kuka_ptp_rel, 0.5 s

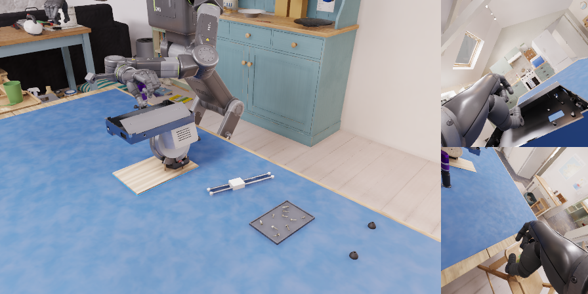R joints 51 78 -35 121 89 -71 4, 401 -304 324, 0 0 -100, 82 57 0, 19, tips 17 23 106, 17 71 108, 6 44 75, -10 41 66, -22 39 60. L joints 42 34 -40 77 -39 -111 87, 517 509 230, 3 75 -66, -2 -66 -75, 18, tips 17 -24 106, 17 -70 107, 6 -43 74, -10 -41 66, -21 -39 60. Torso joints 343. Base. Camera 1047 1339 621, -61 -62 -49, -71 70 0

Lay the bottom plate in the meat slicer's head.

R: PTP_REL {A1 0.05, A2 0.00, A3 0.03, A4 0.00, A5 0.03, A6 -0.06, A7 0.01}
R: GRIP(19.1)
L: PTP_REL {A1 -2.18, A2 -1.16, A3 4.10, A4 -2.65, A5 -2.54, A6 4.06, A7 0.46}
L: GRIP(18.5)
